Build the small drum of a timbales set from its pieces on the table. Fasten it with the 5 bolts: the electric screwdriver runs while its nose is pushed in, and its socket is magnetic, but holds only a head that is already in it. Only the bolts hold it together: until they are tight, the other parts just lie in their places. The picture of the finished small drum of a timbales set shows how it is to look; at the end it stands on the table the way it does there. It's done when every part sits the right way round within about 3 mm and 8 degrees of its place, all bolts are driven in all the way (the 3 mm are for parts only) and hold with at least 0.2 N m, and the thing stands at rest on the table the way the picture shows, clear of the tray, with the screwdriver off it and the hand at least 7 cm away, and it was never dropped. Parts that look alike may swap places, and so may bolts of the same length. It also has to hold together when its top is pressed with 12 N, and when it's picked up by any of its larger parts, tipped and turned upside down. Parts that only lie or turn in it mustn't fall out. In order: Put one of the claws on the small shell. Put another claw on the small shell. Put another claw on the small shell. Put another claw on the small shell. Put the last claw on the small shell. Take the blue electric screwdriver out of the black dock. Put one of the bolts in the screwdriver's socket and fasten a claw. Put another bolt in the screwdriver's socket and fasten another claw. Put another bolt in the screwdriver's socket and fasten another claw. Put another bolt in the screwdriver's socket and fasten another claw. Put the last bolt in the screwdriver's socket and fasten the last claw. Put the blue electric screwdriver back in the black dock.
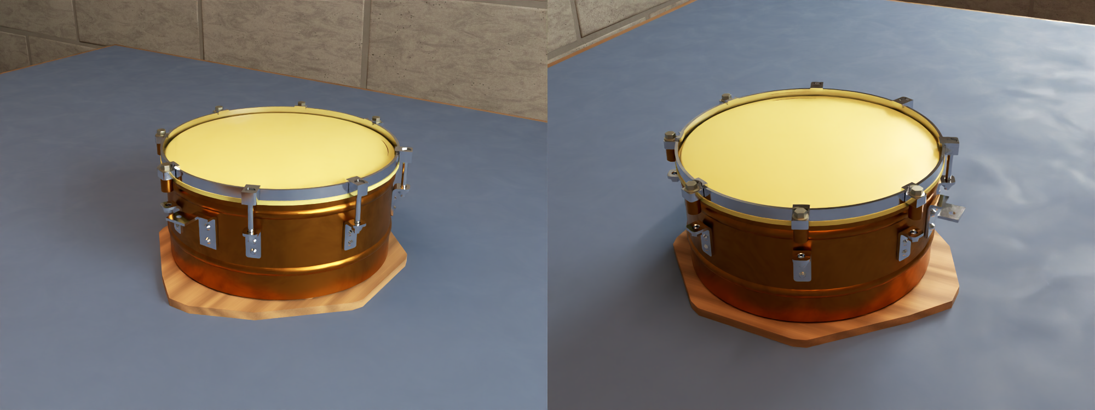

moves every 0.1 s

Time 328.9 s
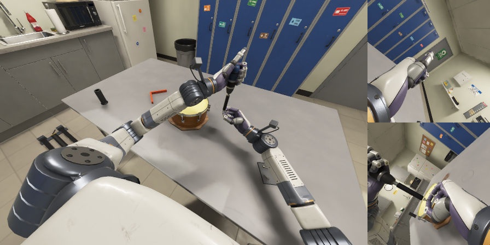C548 R545601362404486522523498597000t518541606i519554608m507545563r489543556l478542551e595615246 L559549356594485470472513405000t566405580i522457577m505459575r489462572l472459572e440607334 E532548

L501501500
L501501500
L500501500
hold
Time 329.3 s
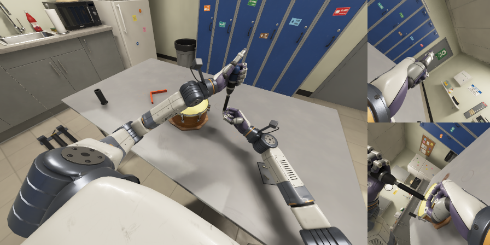C548 R545601362404486522523498597000t518541606i519554608m507545563r489543556l478542551e595615246 L559550357594485470471513405000t566405580i522457577m505459575r489462572l472459572e440607334 E532548

L499500500
hold
L500500499
L501500499
L501500500
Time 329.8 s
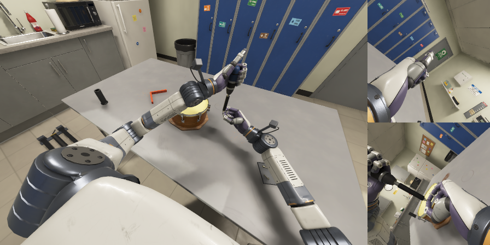C548 R545601362404486522523498597000t518541606i519554608m507545563r489543556l478542551e595615246 L560550356594485470471514405000t566405580i522457577m505459575r489462572l472459572e440607334 E532548

L500500501
R499499500
L499500500
L499499499
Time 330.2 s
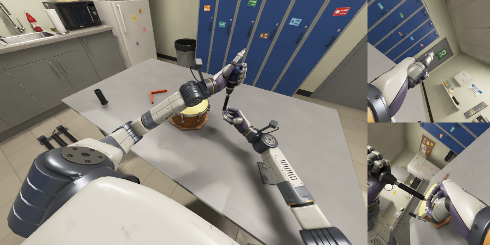C548 R544601362404486522523498597000t518541606i519554608m507545563r489543556l478542551e595615246 L559550357594485470471514405000t566405580i522457577m505459575r489462572l472459572e440607334 E532548

L500499498
hold
L501500500
L501500501
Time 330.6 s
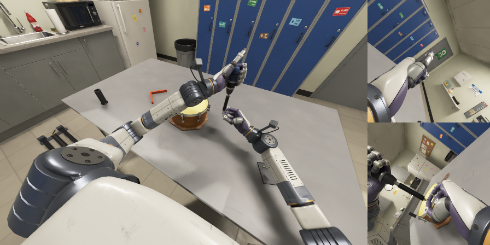C548 R544600362404486522523498597000t518541606i519554608m507545563r489543556l478542551e595615246 L559550357594485469471514405000t566405580i522457577m505459575r489462572l472459572e440607334 E532548

hold
Rt501512493 L500500500500499500500
L500500500500496500500
L501500501500493500500
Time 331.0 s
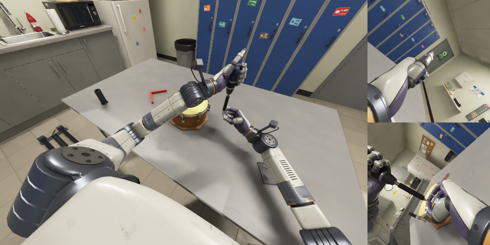C548 R544600362404486522523498597000t518541606i519554608m507545563r489543556l478542551e595615246 L560550357595485473475514404000t566405580i522457576m505459575r489462572l472459572e442608333 E532548

L502500502500491500500i500501496
L501500503500490500500
L501500503499490500500
L500500503499491500500r499499495
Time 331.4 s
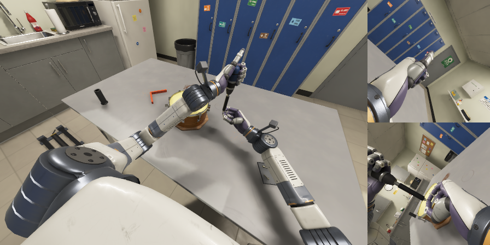C548 R544600362404486522523498597000t518541606i519554608m507545563r489543556l478542551e595615246 L560550359598486487489513401000t566405580i522457576m505459575r489462572l472459572e450616327 E532548

L501500502500491500500e517511488
L501500503500490500500
L501500503499490500500
L501500503499491500500
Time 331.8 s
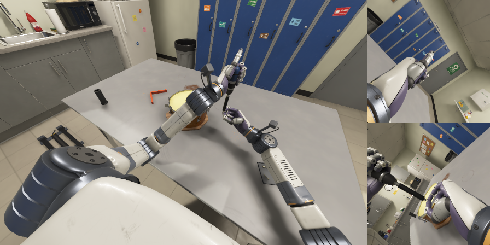C548 R544601362404486522523498597000t518541606i519554608m507545563r489543556l478542551e595615246 L560550361599486501502513401000t566405580i522457576m505459574r488462572l472459572e458620322 E532548

L501500503500491500500
L500499504500490500500
L500498503500490500500i500501496r500499495e517505491
L500498503499491500500e513502496
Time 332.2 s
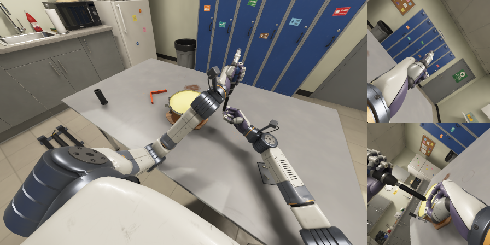C548 R544600362404485522523498597000t518541606i519554608m507545563r489543556l478542551e595615247 L560550363598486515516513402000t566405580i522458576m505459574r488462571l472459572e465623317 E532548

L500499503499491500500e512501497
L500499503500492500500m500499495e510500498
L501499500500498501500r500499495
L501499497500505501500
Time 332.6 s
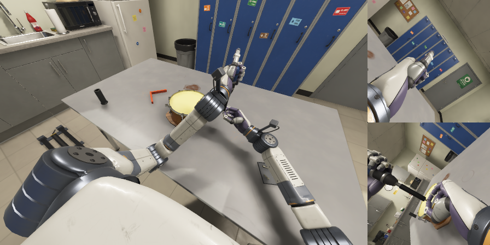C548 R544600362404486522523498597000t518541606i519554608m507545563r489543556l478542551e595615247 L560550364597486520522513403000t566405580i522458576m505459574r488462571l472459572e468624316 E532548

L500499496500509500500
L500498496500509500500
L500498496500509500500e482492513
L500499496500510500500
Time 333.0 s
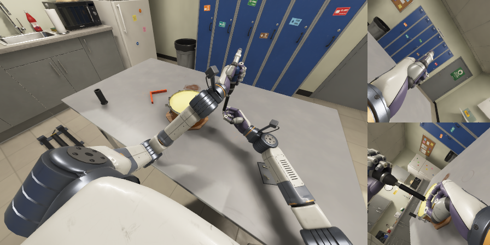C548 R545600362404486522523498597000t518541606i519554607m507545563r489543556l478542551e595615246 L560550362599485507509513401000t566405580i522458576m505459574r489462571l472459572e461621320 E532548

L500500496500510500500
L500500497500509500500
L500499496500509500500
L500498496500510500500
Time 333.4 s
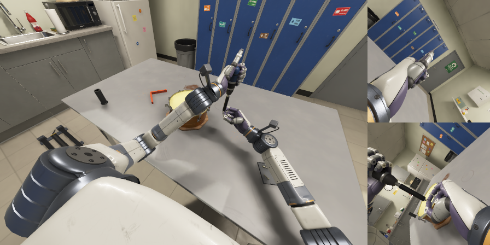C548 R545600362404486522523498597000t518541606i519554607m507545563r489543556l478542551e595615246 L560550360599485493495513401000t566405580i522458576m505459574r489462571l472459572e453618325 E532548

L499498496500510500500
L499498497500509500500i500501496
L499499497500509500500
L499499496500510500500
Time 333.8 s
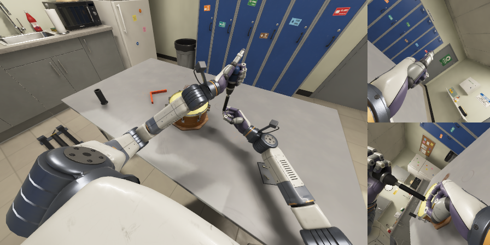C548 R545600362404486522523498597000t518541606i519554607m507545563r489543556l478542551e595615246 L560550358597485479481514403000t566405580i521458575m505459574r489462571l472459572e446612330 E532548

L499499496500510500500m500499495
L499499496500509500500
L500499496500509500500
L499499497500510500500
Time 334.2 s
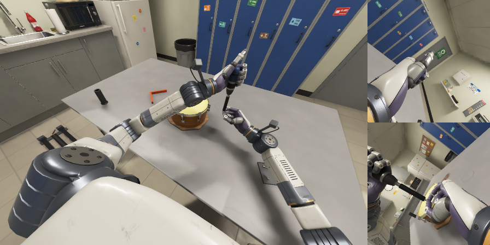C548 R545600362404486522523498597000t518541606i519554607m507545563r489543556l478542551e595615246 L560550356593485466468514406000t566405580i521458575m505459574r489462571l472459572e438605335 E532548

L499499496500510500500r500499495
L498499496500509500500
L498499496500510500500
L498498496500510500500
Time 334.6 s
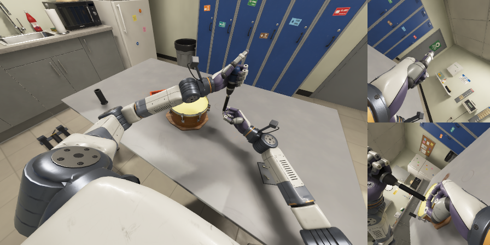C548 R545600362404486522523498597000t518541606i519554607m507545563r489543556l478542551e595615246 L558550354587485453455515412000t566405580i521458575m505459574r489462571l472459572e431592341 E532548

L499498496500509500500m500499495
L498498497500509500500i500501496
L498498497499509500500
L497498498499509500500r500499495
